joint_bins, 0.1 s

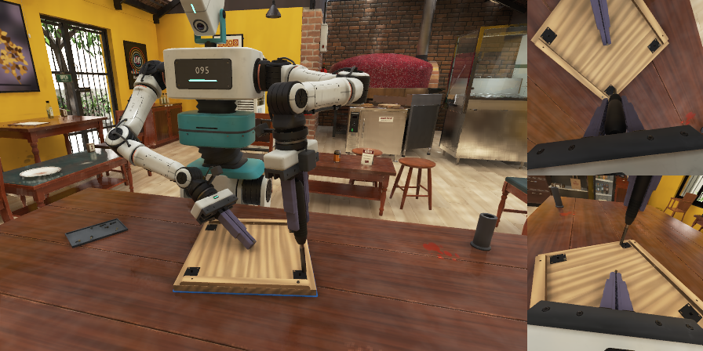R joints 47 3 -89 75 -146 22 16, 436 245 32, 29 79 -54, 94 -34 1, 2. L joints 80 52 -84 80 -100 94 -87, 509 380 152, -6 12 -99, -90 42 10, 30. Torso joints 392. Base. Camera 1079 442 440, -92 -23 -31, -24 97 1

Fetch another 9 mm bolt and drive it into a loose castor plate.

128 128 128 128 128 128 128 1 128 127 128 126 128 128 127 1 128 128 128 128
